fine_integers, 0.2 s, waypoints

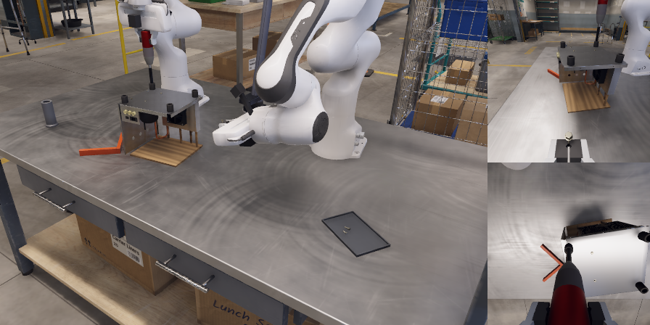R 341 -185 1110, -1 0 -100, 0 100 0, 34. L 456 215 957, -1 -97 -23, -100 0 2, 2. Camera 1266 853 1408, -71 -51 -48, -58 81 0
34088,-18548,111025,-41,-31343,41,3409,45607,21493,95714,13848,-13668,10732,167

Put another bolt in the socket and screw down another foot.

34084,-18556,110625,-42,-31352,42,32,45765,18168,96220,13252,-13291,11277,6
